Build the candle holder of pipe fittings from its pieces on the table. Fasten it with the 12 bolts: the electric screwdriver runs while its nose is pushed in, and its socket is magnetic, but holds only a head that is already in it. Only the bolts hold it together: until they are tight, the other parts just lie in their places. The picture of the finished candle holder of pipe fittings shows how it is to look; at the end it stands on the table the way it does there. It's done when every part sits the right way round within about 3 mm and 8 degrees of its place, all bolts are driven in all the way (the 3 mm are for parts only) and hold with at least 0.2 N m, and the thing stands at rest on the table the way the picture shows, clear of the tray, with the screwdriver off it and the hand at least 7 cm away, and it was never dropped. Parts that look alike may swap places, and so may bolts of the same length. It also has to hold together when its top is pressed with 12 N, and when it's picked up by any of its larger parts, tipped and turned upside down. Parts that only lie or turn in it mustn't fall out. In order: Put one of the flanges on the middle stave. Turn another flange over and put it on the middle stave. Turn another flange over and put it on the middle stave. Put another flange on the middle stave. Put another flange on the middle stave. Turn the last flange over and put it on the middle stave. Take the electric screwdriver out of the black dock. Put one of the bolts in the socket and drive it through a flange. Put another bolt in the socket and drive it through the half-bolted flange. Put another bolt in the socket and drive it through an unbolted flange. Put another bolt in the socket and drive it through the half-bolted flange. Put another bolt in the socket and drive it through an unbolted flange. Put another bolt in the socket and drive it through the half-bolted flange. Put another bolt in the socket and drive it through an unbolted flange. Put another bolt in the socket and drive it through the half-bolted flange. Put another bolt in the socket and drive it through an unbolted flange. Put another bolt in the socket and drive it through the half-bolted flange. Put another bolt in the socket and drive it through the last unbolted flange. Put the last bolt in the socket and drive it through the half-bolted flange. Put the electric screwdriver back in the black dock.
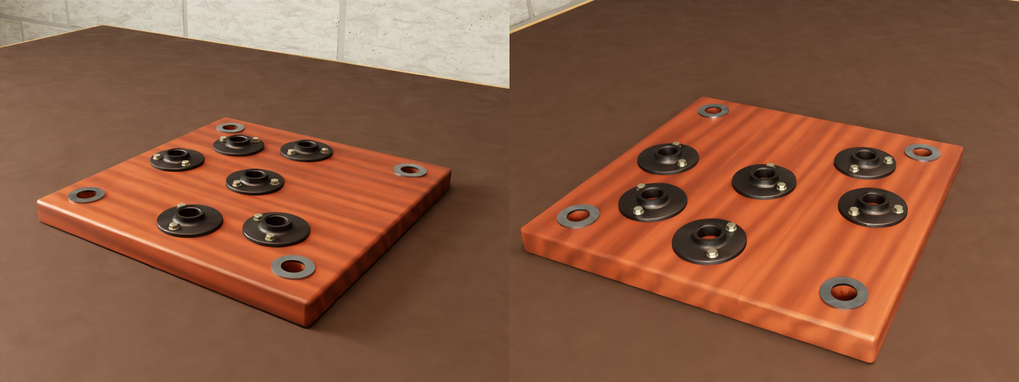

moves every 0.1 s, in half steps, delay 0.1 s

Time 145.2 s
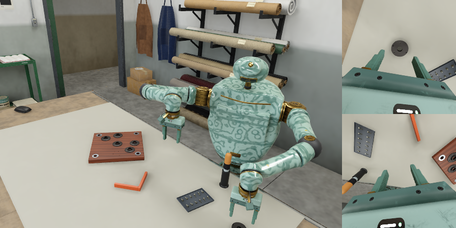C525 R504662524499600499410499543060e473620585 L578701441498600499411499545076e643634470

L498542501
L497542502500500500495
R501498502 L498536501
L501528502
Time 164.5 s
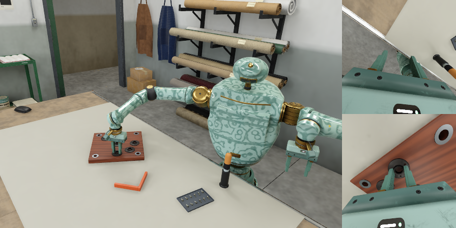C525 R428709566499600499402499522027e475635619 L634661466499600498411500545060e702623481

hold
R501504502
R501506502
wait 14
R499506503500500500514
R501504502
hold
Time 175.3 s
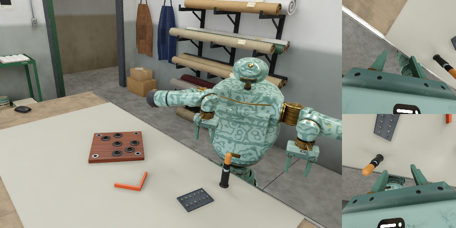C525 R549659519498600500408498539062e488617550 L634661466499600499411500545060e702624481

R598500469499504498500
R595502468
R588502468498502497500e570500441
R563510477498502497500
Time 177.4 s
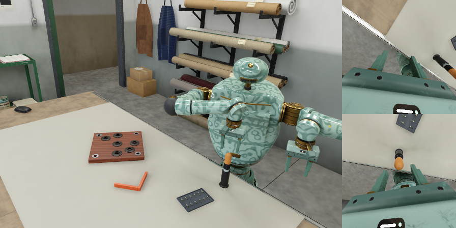C525 R573664511499600500409499542062e507618531 L634661466499600498411500545060e702624481

R499534498500500500497
R500548500e498546497
R500552504
R502554503
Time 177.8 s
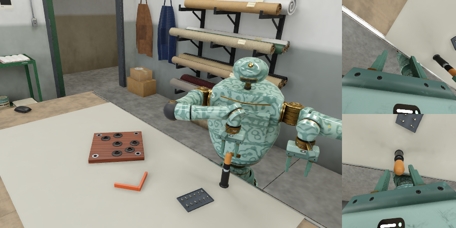C525 R573674511499600500410499543051e506626531 L634661466499600498411500545060e702624481

R501554502
R500548500e500546500
R500538500
R500528500
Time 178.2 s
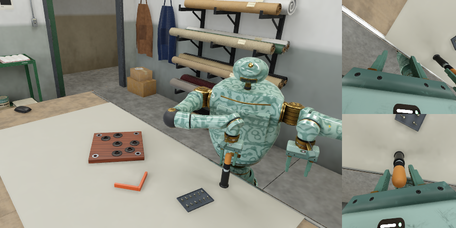C525 R574685511499600500410499543051e506636531 L634661466499600499411500545060e702624481

R500518500
R500510500
R500504500
hold
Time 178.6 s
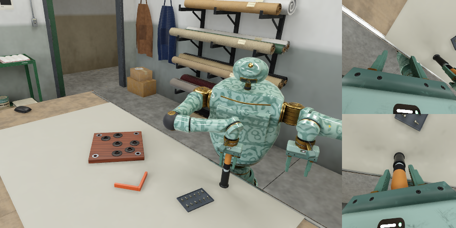C525 R574688511499600500410499543051e506638531 L634661466499600498411500545060e702624481

hold
R501500502500500500460
R501500502500500500460
R501498502500500500462
hold
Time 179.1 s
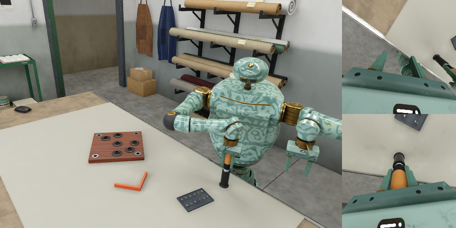C525 R573688511499600500410499543031e506638531 L634661466499600498411500545060e702624481

hold
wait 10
R501496502
R503488501
R503478501
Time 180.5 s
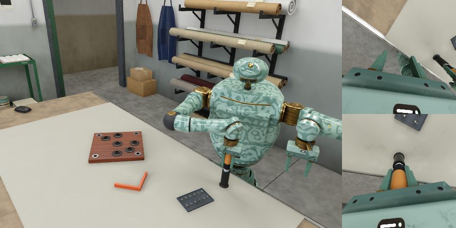C525 R574687511499600500410499543031e506637531 L634661466499600499411500545060e702624481

R501468502
R498458501
R500446500e500462500
R500436500
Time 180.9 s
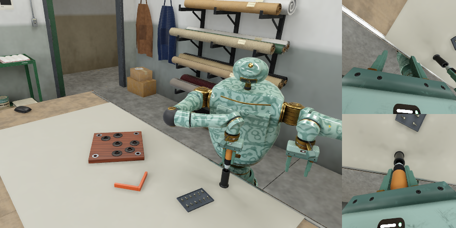C525 R574678511499600500410499543031e506630531 L634661466499600499411500545060e702624481

R501430502
R502434503
R502444503e504460502
R501454502
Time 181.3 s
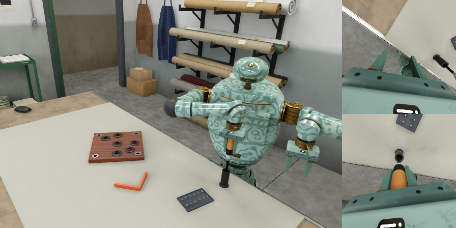C525 R574664511499600500410499543031e507619531 L634661466499600499411500545060e702624481

R500468500
R500478500
hold
hold
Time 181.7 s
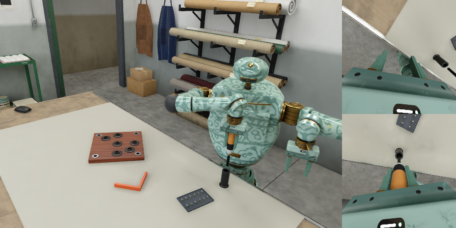C525 R574660511499600500410499543031e507615532 L634661466499600498411500545060e702624481

hold
hold
B500499498
B497491489
B493479473
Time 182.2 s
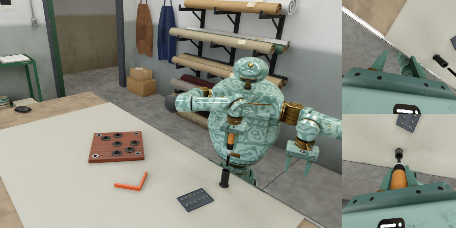C525 R573660511499600500410499543031e507615532 L633661466499600499411499546060e702624481

R492496507 B489468459
B486462450
B485461449
B487466455
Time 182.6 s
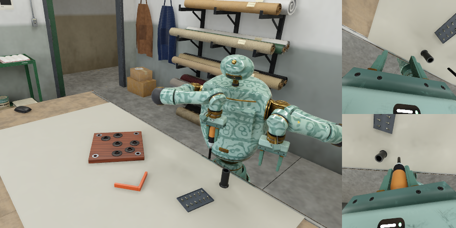C525 R548660532499600500417499556031e486615563 L601661478499600499419500559060e671624482

B492476468
B496487484
B498489487
B498480475
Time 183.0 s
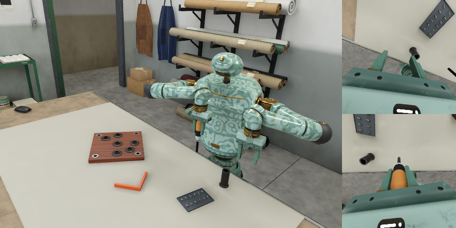C525 R539660541499600500421499561031e479615575 L588661484499600499423500564060e659624483

B496467459
B494459449
B494458447
B495463453
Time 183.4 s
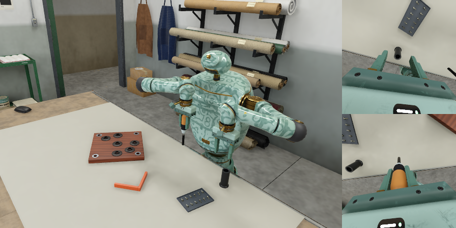C525 R519660561499600500430499571031e467615599 L560661498499600499432500574060e634624487

B497473466
B499487484
hold
hold
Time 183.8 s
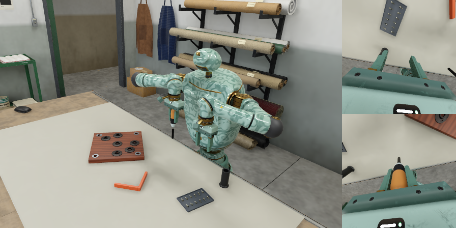C525 R509660574499600500436499577031e457615621 L544661508499600499438500579060e612624492

hold
hold
hold
hold
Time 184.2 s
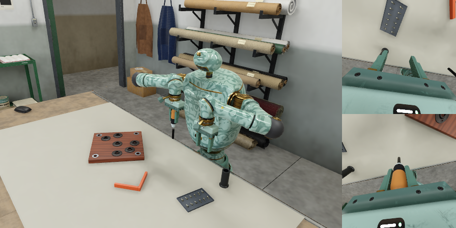C525 R509660574499600500436499577031e457615621 L544661508498600499438500579060e612624492

hold
hold
hold
hold
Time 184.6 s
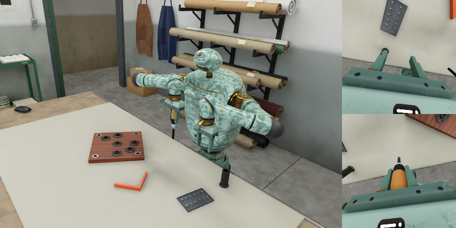C525 R509660574499600500436499577031e457615620 L544661507498600499438500579060e612624492

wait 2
R494496501497500499500 L499504498500500500505
R479492500493500495500 L496516489
R461486497487500489500 L491532477500500500511
R442476492480500482500 L490552467
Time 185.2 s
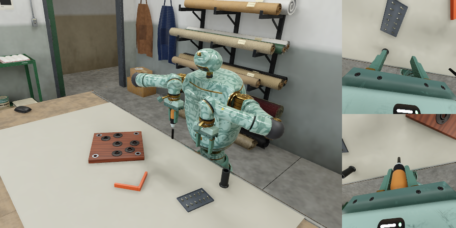C525 R506659573502600496436504577031e454618626 L544664505498600499438499579076e612626492

R428470488475500477500 L487566457500500500511
R421468488475500477500e470560568 L486572448
R427472487476500479500 L486574444498500501511
R452488489481502483500 L483574443
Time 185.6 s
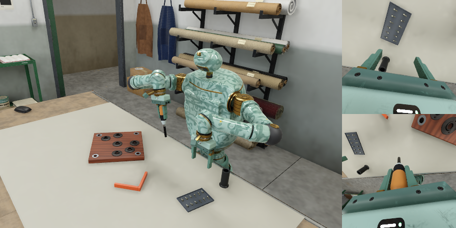C525 R492654571517597480438526574031e448627637 L541676497499600500438499579087e612633492

R476502491487502489500 L483570447498500501507
R493512492493500495500 L488556459
R503516494 L491540468498500501503
R505512497497500499500 L492528479
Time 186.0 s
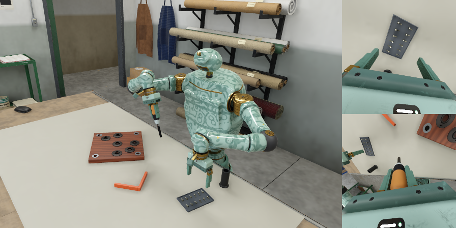C525 R485655568525592470441539571031e447636643 L537693485499600500438499579108e608641492

R503506501 L494520485
L495512491
L497506495
hold
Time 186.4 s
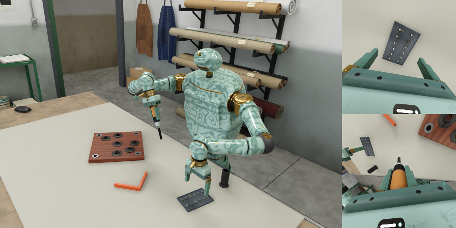C525 R485656568526592469442540571031e447638643 L536697482499600500438500579108e607643492

hold
hold
L503498501
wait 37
L501500502500494500489
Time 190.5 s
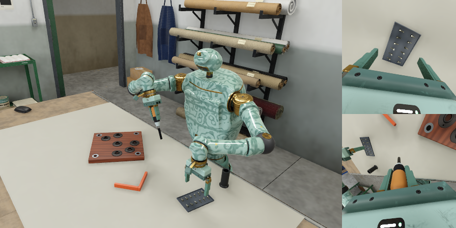C525 R485656568526592469442540571031e447637643 L536697481499600499438500579108e607643492

L502506503500478500500
L503516505500456500472
L505524509500430500500
L504530511500414500471
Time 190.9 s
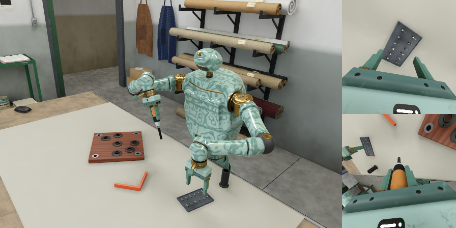C525 R485656568526592469442540571031e447637643 L536700482499600499421500561070e607643493

L505532513500406500500
L505530513500410500481
L503526510498422501500
L502522508499440503492
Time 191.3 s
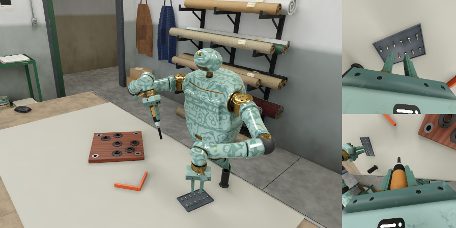C525 R485656568526592469442540571031e447637643 L536706484500600498400500504022e608644493

L501516506501460502500
L501510506500474500497
L500504504500482500500
L501500502500490500500
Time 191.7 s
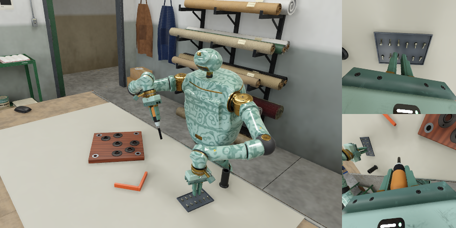C525 R485656568526592469442540571031e447637643 L536710486500600498405500468011e608645493

hold
L501500502
hold
hold
hold
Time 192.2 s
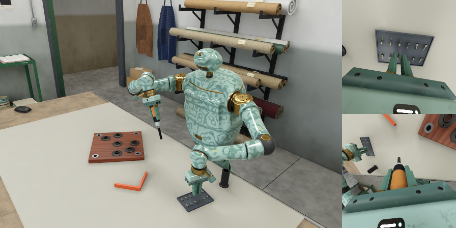C525 R485656568526592469442540571031e447637643 L536711486500600498406500465011e608645493

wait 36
L500498500500500500503
L500502500
L499506503500498500495
L499508503
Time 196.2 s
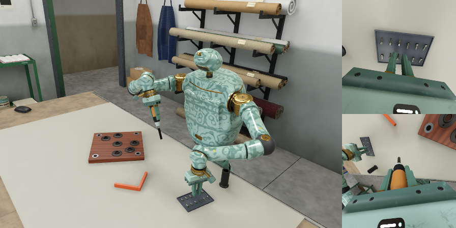C525 R485656568526592469442540571031e447637643 L536711486501600498407500464009e608645493

L501508502
L502506503
L502506503
L502508499
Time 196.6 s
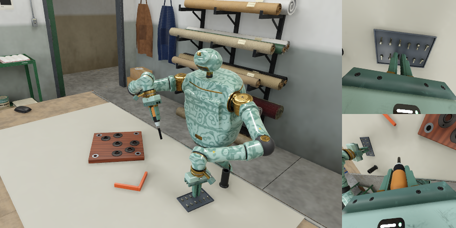C525 R485656568526592469442540571031e447637643 L536713486501600498407500464009e607646493

L502508499
L500506500
L501506502
L501508502
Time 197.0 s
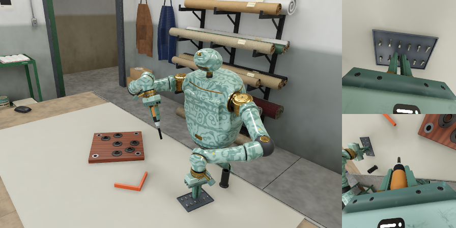C525 R485656568526592469442540571031e447637643 L536715486501600498407500464009e607647493

L501506502
L501498502
hold
L500500500
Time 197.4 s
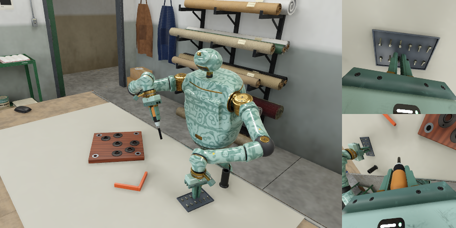C525 R485656568526592469442540571031e447638643 L536715486501600498407500464009e607647493

hold
hold
hold
L500500500500500500491
hold
